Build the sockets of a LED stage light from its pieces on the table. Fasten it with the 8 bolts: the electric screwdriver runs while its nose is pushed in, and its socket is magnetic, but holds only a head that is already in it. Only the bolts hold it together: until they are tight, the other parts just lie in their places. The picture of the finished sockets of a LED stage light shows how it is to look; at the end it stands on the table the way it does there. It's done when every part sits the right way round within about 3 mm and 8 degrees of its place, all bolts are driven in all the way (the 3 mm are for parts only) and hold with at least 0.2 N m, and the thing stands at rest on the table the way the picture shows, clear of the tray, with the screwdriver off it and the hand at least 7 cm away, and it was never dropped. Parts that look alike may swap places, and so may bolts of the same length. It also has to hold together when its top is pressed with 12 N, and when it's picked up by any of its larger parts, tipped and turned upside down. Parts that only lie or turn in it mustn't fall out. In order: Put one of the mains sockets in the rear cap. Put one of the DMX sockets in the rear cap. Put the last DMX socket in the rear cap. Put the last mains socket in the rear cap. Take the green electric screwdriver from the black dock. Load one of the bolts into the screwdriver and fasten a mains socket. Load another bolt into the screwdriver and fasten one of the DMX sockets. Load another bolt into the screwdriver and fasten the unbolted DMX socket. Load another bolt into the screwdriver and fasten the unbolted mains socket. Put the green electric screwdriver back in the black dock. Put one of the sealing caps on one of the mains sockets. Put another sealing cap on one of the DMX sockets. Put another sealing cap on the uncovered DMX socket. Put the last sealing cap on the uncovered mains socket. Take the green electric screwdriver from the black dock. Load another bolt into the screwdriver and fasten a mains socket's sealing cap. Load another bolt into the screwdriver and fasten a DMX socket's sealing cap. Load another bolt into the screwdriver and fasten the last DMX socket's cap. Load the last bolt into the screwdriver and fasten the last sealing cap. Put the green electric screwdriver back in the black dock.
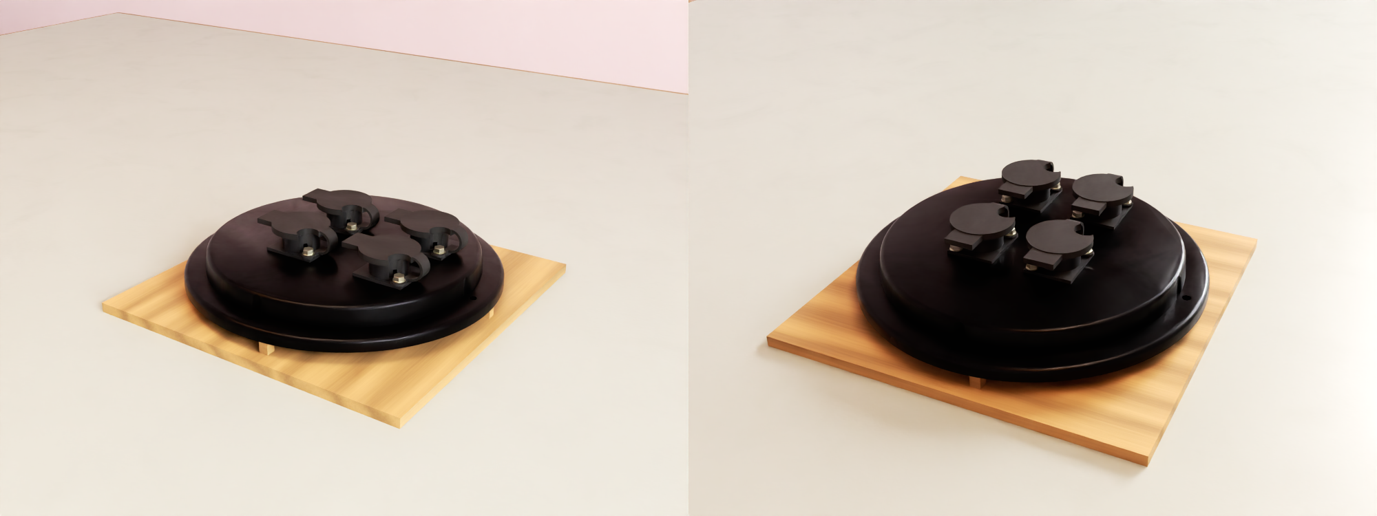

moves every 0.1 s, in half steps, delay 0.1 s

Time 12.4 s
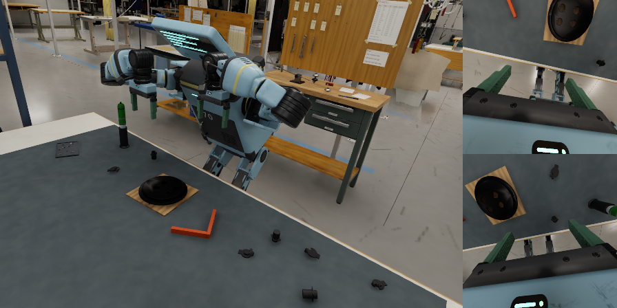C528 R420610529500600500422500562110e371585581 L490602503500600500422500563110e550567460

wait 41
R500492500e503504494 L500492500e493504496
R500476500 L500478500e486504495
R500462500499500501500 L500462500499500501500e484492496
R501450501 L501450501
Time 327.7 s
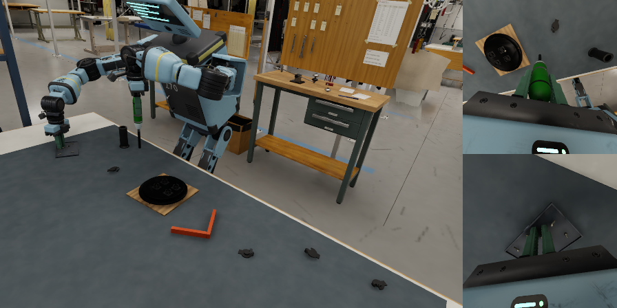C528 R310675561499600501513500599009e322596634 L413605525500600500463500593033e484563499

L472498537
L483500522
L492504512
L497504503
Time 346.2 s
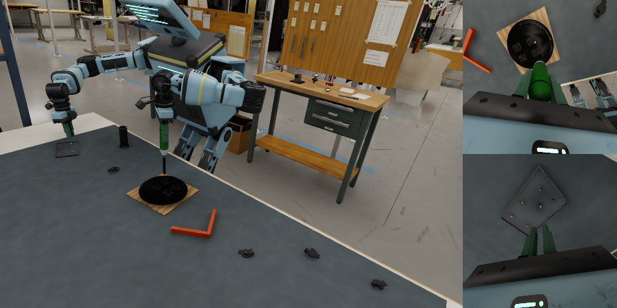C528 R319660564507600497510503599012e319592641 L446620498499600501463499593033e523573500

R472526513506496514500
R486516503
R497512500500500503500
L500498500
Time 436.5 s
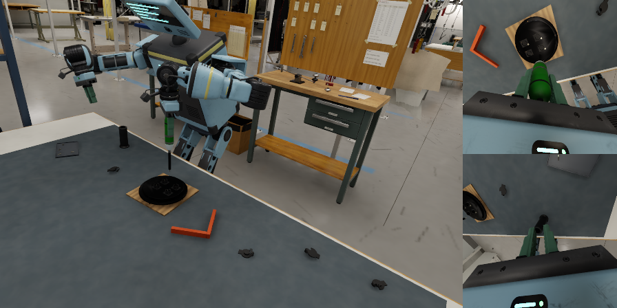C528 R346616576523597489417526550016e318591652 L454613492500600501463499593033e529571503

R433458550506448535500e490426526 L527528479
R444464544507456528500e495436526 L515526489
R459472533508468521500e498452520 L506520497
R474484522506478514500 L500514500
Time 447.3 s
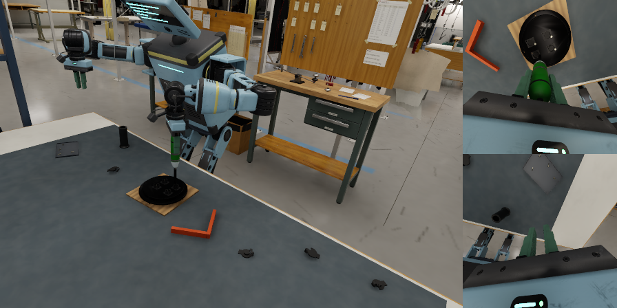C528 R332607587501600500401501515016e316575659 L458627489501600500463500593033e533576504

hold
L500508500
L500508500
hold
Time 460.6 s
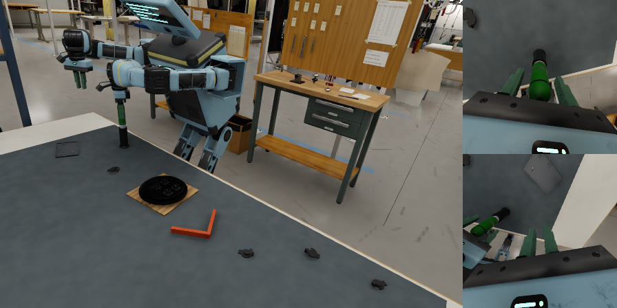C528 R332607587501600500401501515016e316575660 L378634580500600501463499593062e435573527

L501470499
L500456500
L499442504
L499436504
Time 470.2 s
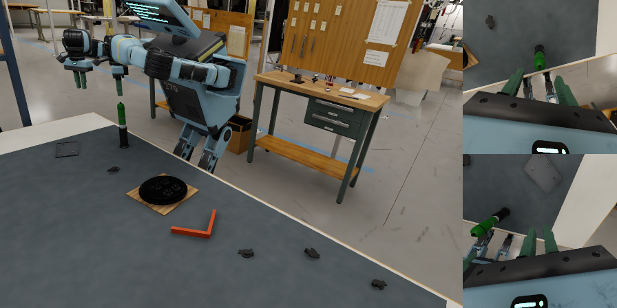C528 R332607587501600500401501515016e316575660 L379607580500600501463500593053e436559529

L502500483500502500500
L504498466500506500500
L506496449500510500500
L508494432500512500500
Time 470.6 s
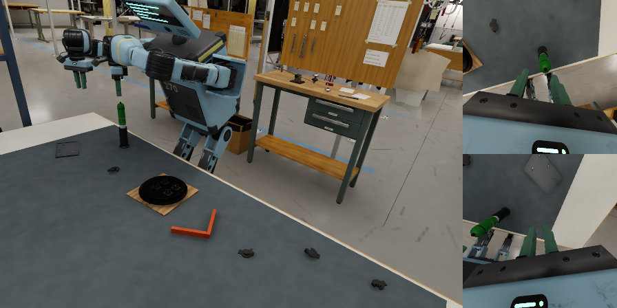C528 R332607587501600500401501515016e316575660 L379606573500600501467499594044e439559525

L510492417500514500500
L510494409500516500500
L511496405499518499500
L511496405499518499500e541500467
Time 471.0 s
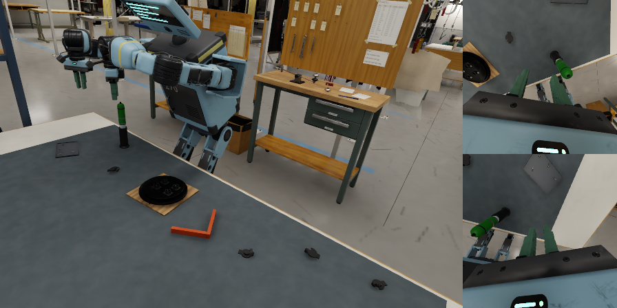C528 R332607587501600500401501515016e316575660 L382605553501600501479499598044e448561516

L510496406500516500500
L511496407500516500500
L511494407499516501500
L509508416499514501500
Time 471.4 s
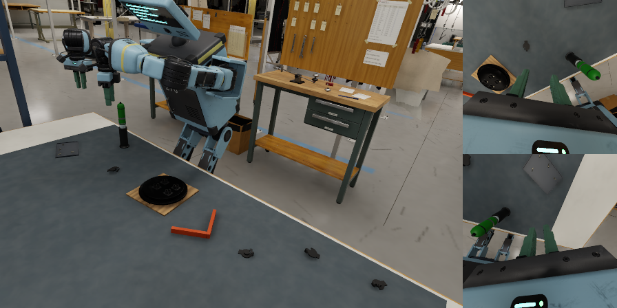C528 R332607587501600500401501515016e316575659 L384604532501600501492499600044e456562510

L507522430500512500500
L506542449499510499500
L504558466499506499500e512524490
L501572482500504500500
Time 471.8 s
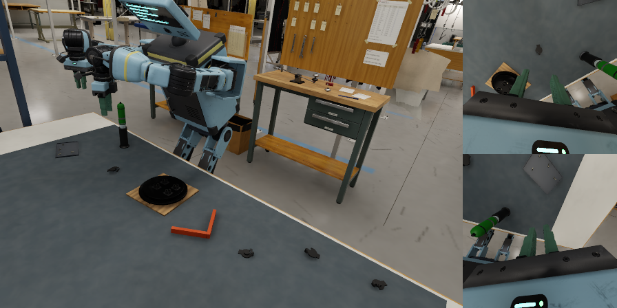C528 R332607587501600500401501515016e316576659 L385613520501600501499499600044e460567507

L501584493
L500592500
L497592503e500544500
L499594504
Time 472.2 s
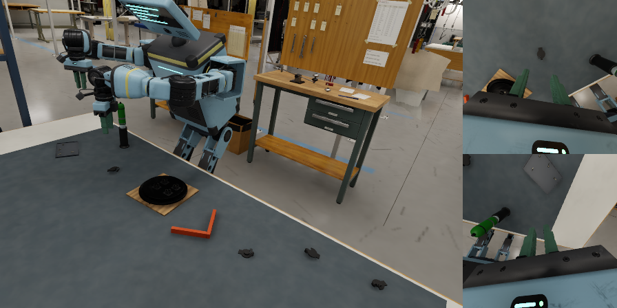C528 R332607587501600500401501515016e316575659 L385632520501600501500499600044e461577506

L500594506
L504586504
L503566500
L501548499e500518503
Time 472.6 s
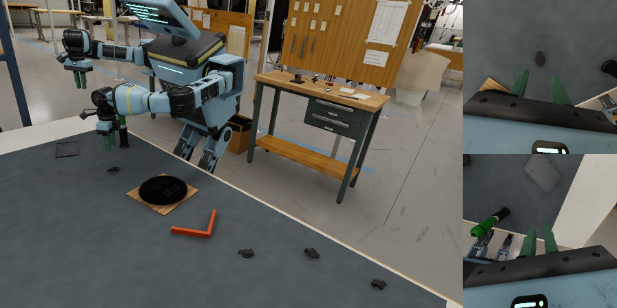C528 R332607587501600500401501515016e316575659 L386651520501600501500499600044e461587506

L500532500
L501518499
hold
hold
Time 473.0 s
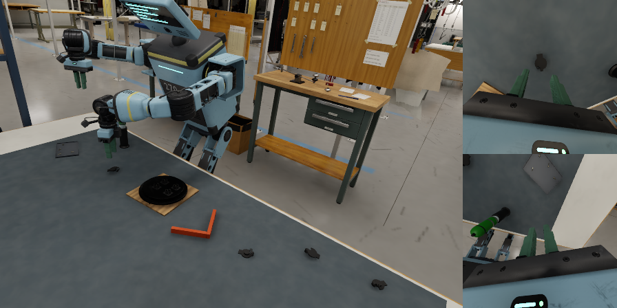C528 R332607587501600500401501515016e316575659 L386655520501600501500499600044e461589507

hold
hold
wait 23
L497510500
L493520502
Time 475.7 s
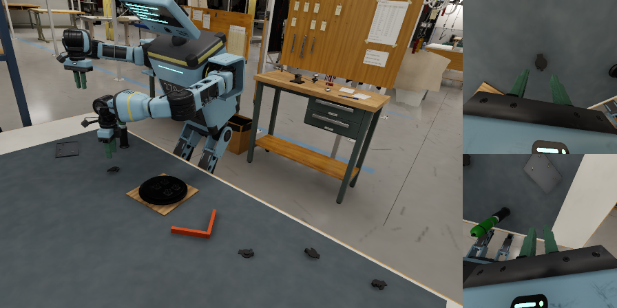C528 R332607587501600500401501515016e316575659 L386656520501600501500499600044e460589507

L490534502
L492546500
L492554500
L493558502
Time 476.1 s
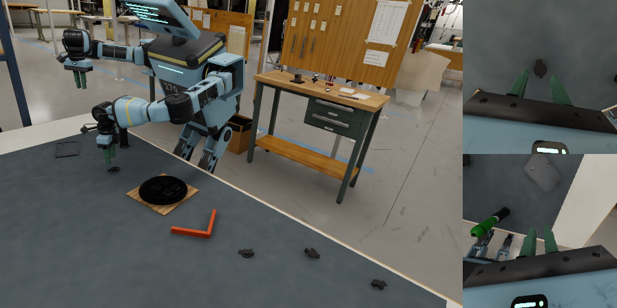C528 R332607587501600500401501515016e316575659 L384665520501600501500499600044e458595509

L496548504
L500536503
L503524500
L503518500
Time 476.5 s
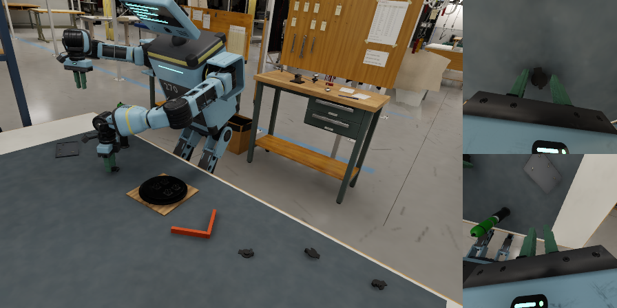C528 R332607587501600500401501515016e316575659 L383674521501600501500499600044e457599511

hold
L500504500
hold
L500500500
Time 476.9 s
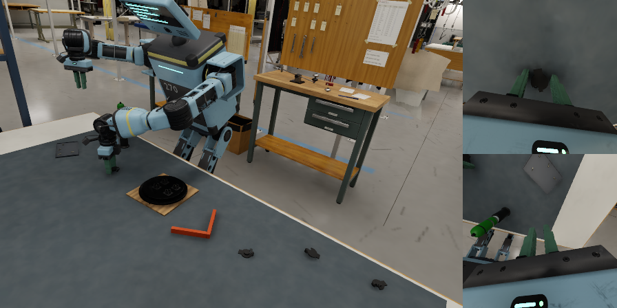C528 R332607587501600500401501515016e316575659 L384675521501600501500499600044e457600512

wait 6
L500500500500500500460
L500500500500500500460
L500500500500500500460
L500500500500500500490
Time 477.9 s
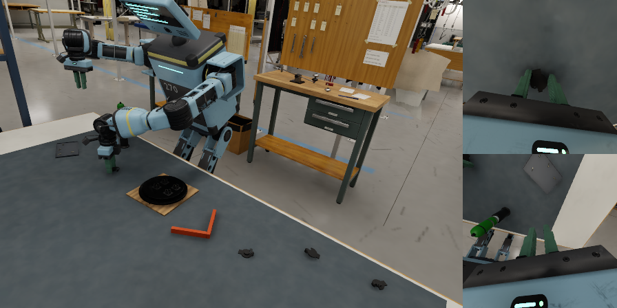C528 R332607587501600500401501515016e316575659 L384675521501600501500499600033e457600512

L500500500500500500490
L500500500500500500490
L500500500500500500490
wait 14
L500496500
L501492499e500488497
L501482499
L500470497
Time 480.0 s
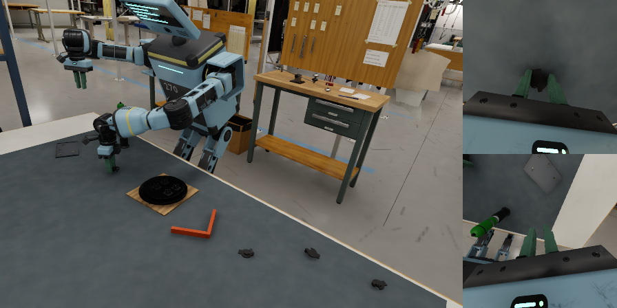C528 R332607587501600500401501515016e316575659 L384674520501600501500499600032e457598511

L500458497
L500450497
L499448499
L500450500
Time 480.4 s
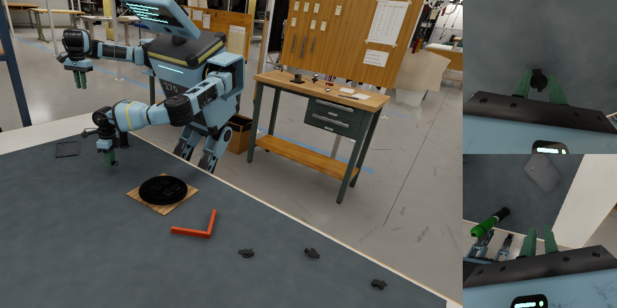C528 R332607587501600500401501515016e316575660 L384664520500600501500499600032e458593509

L501460501
L500474500
L500486500
hold
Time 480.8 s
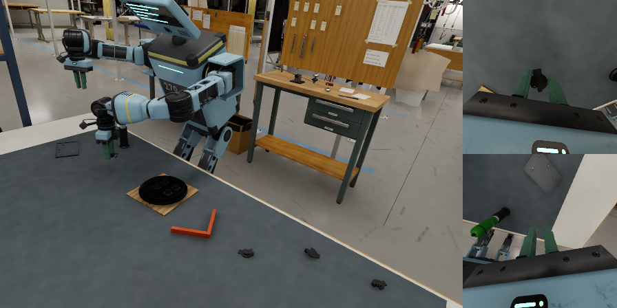C528 R332607587501600500401501515016e316575660 L384657520501600501500499600032e459590508

L500500500
hold
hold
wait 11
L506498497500504500500
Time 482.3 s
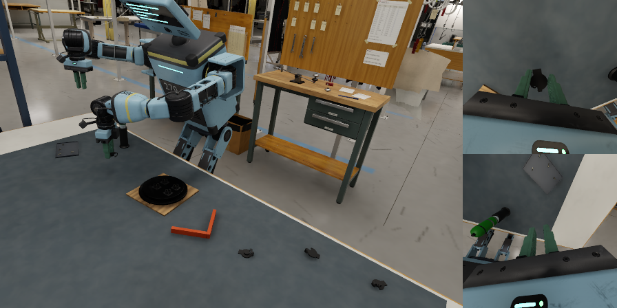C528 R332607587501600500401501515016e316575660 L384656520501600501500499600032e459590508

L515498492500508500500
L529496483501512499500e526490486
L544494475504520498500
L562492465504528498500
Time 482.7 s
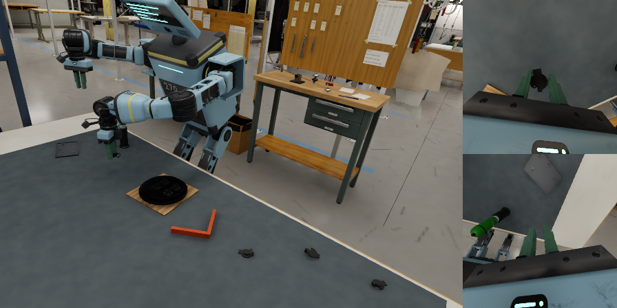C528 R332607587501600500401501515016e316575660 L390655517501600502510498599032e465589505

L580494457506534497500
L586492451507538498500e579488472
L584490450507538498500
L581490447507538498500
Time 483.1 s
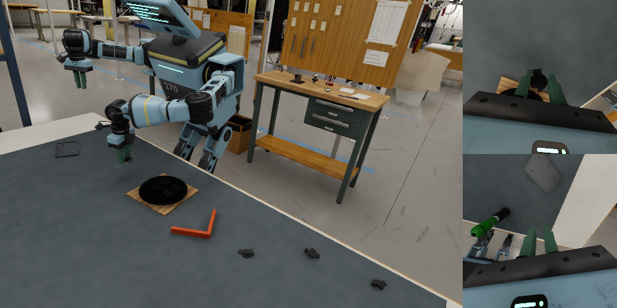C528 R332607587501600500401501515016e316575660 L408654506503600506537493593032e482587499

L578494447507538498500
L578496450507538498500
L580496454507538498500e565490494
L576500458508536500500
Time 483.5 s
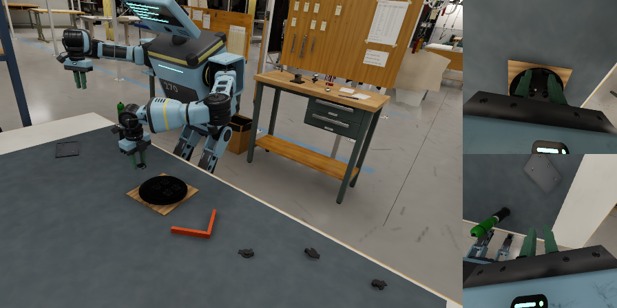C528 R332607587501600500401501515016e316575660 L426652495506599510562488577032e498585497

L569504463507532501500
L557514471506526500500
L541524478503518500500
L525532485501510499500
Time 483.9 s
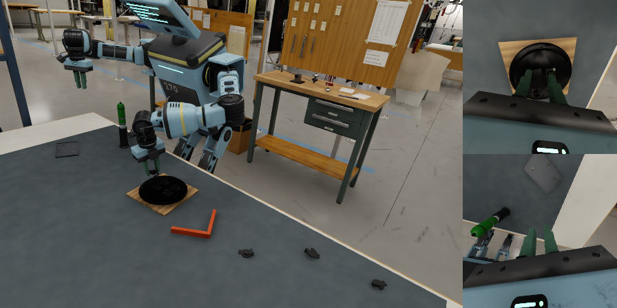C528 R332607587501600500401501515016e316575660 L438655488508599513576485563032e508586498

L511534491500506500500
L503528497
L501518499
L500510500
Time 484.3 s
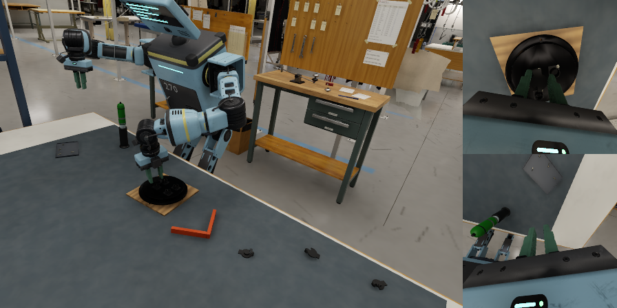C528 R332607587501600500401501515016e316575660 L440661487509599513578485561032e508589498

hold
hold
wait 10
L501502499
L500506497
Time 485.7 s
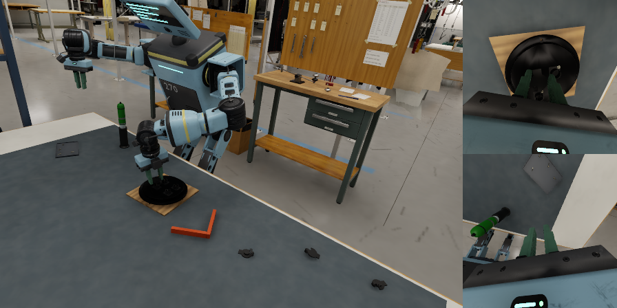C528 R332607587501600500401501515016e316575660 L440662487508599513578485561032e508589498

L498508496
L498510496e493496499
L499508499
L499504501
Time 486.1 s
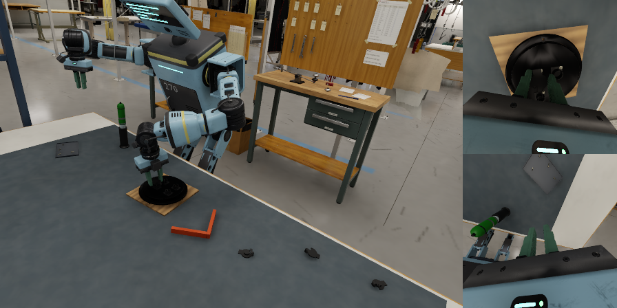C528 R332607587501600500401501515016e316575660 L440664486509599513578485561032e507589498

hold
L497502503
L496502502
L496500502
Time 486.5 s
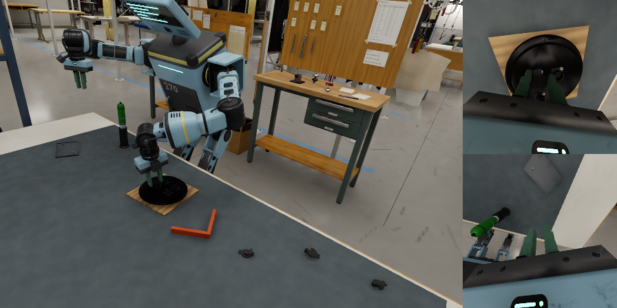C528 R332607587501600500401501515016e316575660 L439664487509599513578485561032e506589498

L496500502501500501500
L496500502504500504500
L496502502506500508500
L496502502508500512500
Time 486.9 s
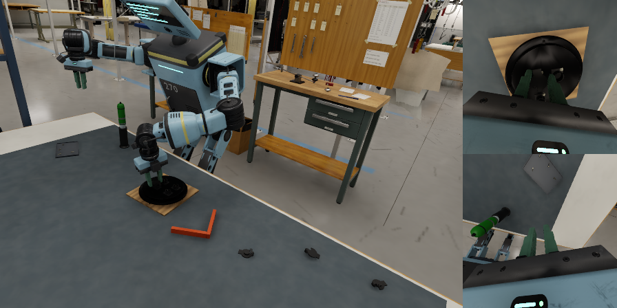C528 R332607587501600500401501515016e316575659 L439664487507599515578485561032e507590498

L496502502509500517500
L496504502509500517500
L499504501508500515500
L500506500508500512500
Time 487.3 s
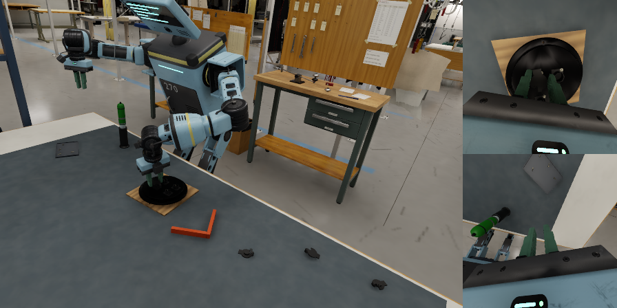C528 R332607587501600500401501515016e316575660 L439664487497598521579490560032e512591499

L500506500506500508500
L499506499
L499504499501500501500
L497504500
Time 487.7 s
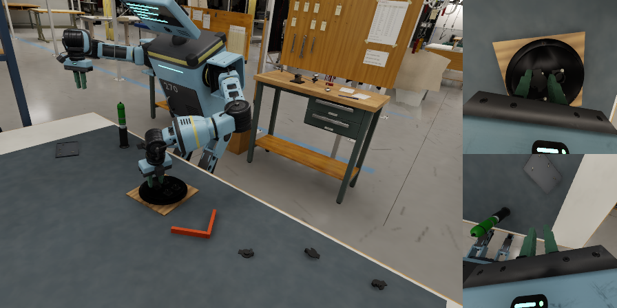C528 R332607587501600500401501515016e316575660 L439665487492597524580492560032e513592499

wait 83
L500504500
hold
hold
hold
hold
L500504500499500501514
L500504500499500501505
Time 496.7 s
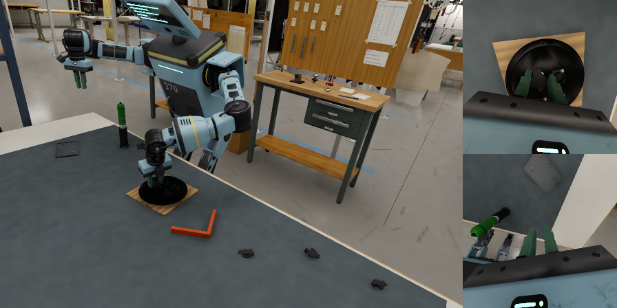C528 R332607587501600500401501515016e316575660 L439665487491597525580492560032e514592499

hold
hold
L500498500
L500494500
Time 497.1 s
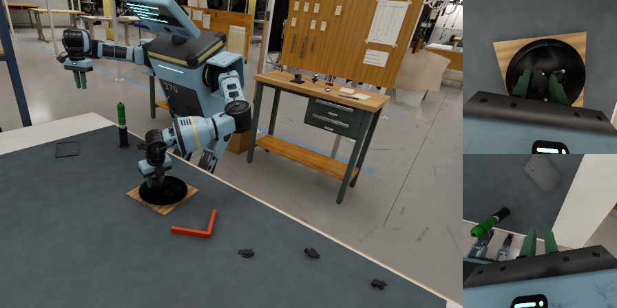C528 R332607587501600500401501515016e316575660 L439666487491597524580492560037e514592499

L500484500
L500470500
L501452501501498499500
L501436501500490497500
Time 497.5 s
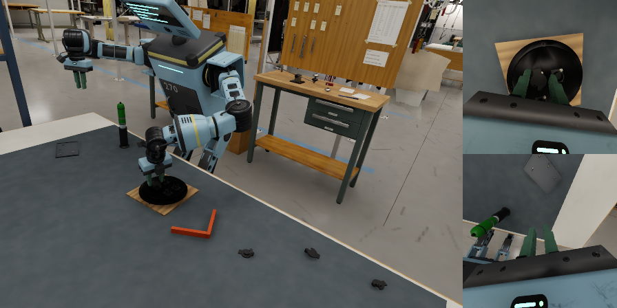C528 R332607587501600500401501515016e316575660 L439661487491597524580492560037e515590499

L503424506498480493500e513464498
L506420511497466489500
L508418515497454486500
L511422518495444485500
